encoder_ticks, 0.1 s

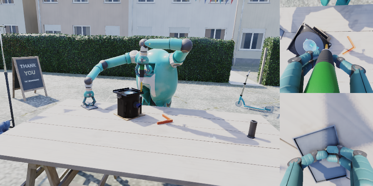R joints 63 56 -72 71 82 -70 -131, 512 -339 1, -1 0 -100, -94 35 1, 0, tips 0 -6 127, 12 9 129, -12 7 129. L joints 109 67 -78 118 113 -86 11, 362 141 333, 1 -4 -100, -45 89 -4, 26, tips 0 22 144, 12 -22 146, -12 -21 146. Torso joints 487. Base. Camera 1506 1073 587, -74 -62 -26, -64 76 3
2763,2680,1229,2852,2981,1255,557,0,0,-6,127,12,9,129,-12,7,129,3292,2813,1158,3395,3334,1070,2168,26,0,22,144,12,-22,146,-12,-21,146,487,0,0,2048

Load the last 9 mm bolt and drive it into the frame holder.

2763,2680,1229,2853,2978,1259,558,0,0,-4,127,12,6,129,-12,5,129,3289,2812,1155,3396,3332,1072,2168,11,0,1,136,12,-5,141,-12,-6,141,487,0,0,2048
